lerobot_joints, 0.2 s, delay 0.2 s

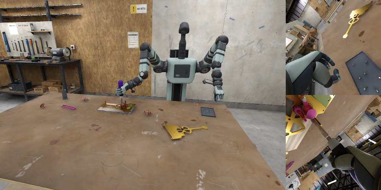R joints 137 23 -8 111 50 45 -56, 486 -557 154, -1 -99 -17, 98 2 -18, 0, tips 30 55 85, 17 30 59, 5 30 58, -8 26 55. L joints 148 12 14 121 18 9 -3, 510 188 99, 0 0 -100, -100 0 0, 5, tips 14 -27 91, 15 -53 92, 6 -37 62, -8 -34 55. Torso joints 606. Base. Camera 1568 -277 526, -94 -6 -34, -6 100 0
{"right_j1.pos": 137.2, "right_j2.pos": 22.8, "right_j3.pos": -8.0, "right_j4.pos": 110.9, "right_j5.pos": 49.9, "right_j6.pos": 45.3, "right_j7.pos": -56.2, "right_grip.pos": 0, "right_thumb_x.pos": 30.1, "right_thumb_y.pos": 54.8, "right_thumb_z.pos": 85.4, "right_index_x.pos": 16.6, "right_index_y.pos": 30.3, "right_index_z.pos": 59.3, "right_middle_x.pos": 4.6, "right_middle_y.pos": 29.5, "right_middle_z.pos": 58.4, "right_ring_x.pos": -7.7, "right_ring_y.pos": 26.2, "right_ring_z.pos": 55.1, "left_j1.pos": 148.1, "left_j2.pos": 11.9, "left_j3.pos": 14.0, "left_j4.pos": 120.6, "left_j5.pos": 17.7, "left_j6.pos": 8.7, "left_j7.pos": -3.1, "left_grip.pos": 6, "left_thumb_x.pos": 14.2, "left_thumb_y.pos": -27.0, "left_thumb_z.pos": 90.7, "left_index_x.pos": 14.9, "left_index_y.pos": -52.7, "left_index_z.pos": 92.0, "left_middle_x.pos": 5.7, "left_middle_y.pos": -36.8, "left_middle_z.pos": 61.7, "left_ring_x.pos": -8.1, "left_ring_y.pos": -33.6, "left_ring_z.pos": 55.2, "t1.pos": 605.6, "forward.pos": 0.0, "left.pos": 0.0, "turn_left.pos": 0.0}

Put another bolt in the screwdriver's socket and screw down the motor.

{"right_j1.pos": 136.0, "right_j2.pos": 22.7, "right_j3.pos": -7.6, "right_j4.pos": 110.5, "right_j5.pos": 50.7, "right_j6.pos": 45.7, "right_j7.pos": -55.1, "right_grip.pos": 0, "right_thumb_x.pos": 28.8, "right_thumb_y.pos": 57.8, "right_thumb_z.pos": 83.6, "right_index_x.pos": 18.4, "right_index_y.pos": 37.4, "right_index_z.pos": 45.4, "right_middle_x.pos": 5.4, "right_middle_y.pos": 36.6, "right_middle_z.pos": 46.5, "right_ring_x.pos": -7.9, "right_ring_y.pos": 36.3, "right_ring_z.pos": 40.3, "left_j1.pos": 148.1, "left_j2.pos": 11.8, "left_j3.pos": 14.0, "left_j4.pos": 120.5, "left_j5.pos": 17.7, "left_j6.pos": 8.5, "left_j7.pos": -3.0, "left_grip.pos": 7, "left_thumb_x.pos": 14.3, "left_thumb_y.pos": -26.9, "left_thumb_z.pos": 90.7, "left_index_x.pos": 14.9, "left_index_y.pos": -52.8, "left_index_z.pos": 92.0, "left_middle_x.pos": 5.7, "left_middle_y.pos": -36.8, "left_middle_z.pos": 61.8, "left_ring_x.pos": -8.1, "left_ring_y.pos": -33.7, "left_ring_z.pos": 55.0, "t1.pos": 605.3, "forward.pos": 0.1, "left.pos": 0.0, "turn_left.pos": 0.0}
